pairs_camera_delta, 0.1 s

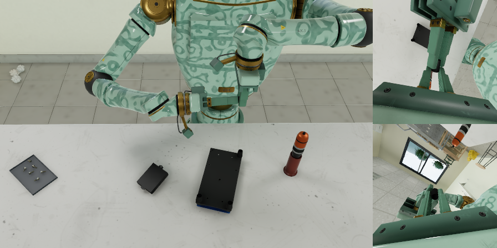R 129 -66 987, 100 -7 -1, 1 -3 100, 17. L 154 -70 984, -1 69 73, -1 -73 69, 19. Base. Camera 1772, 1 -69 -72

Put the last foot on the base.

R: position x=+0 y=+0 z=+0 rotation rx=-0.1 ry=+0.0 rz=+0.1 grip=-17 | L: position x=+0 y=-1 z=+0 grip=+26 | base forward=+0 left=+0 turn_left=+0.0
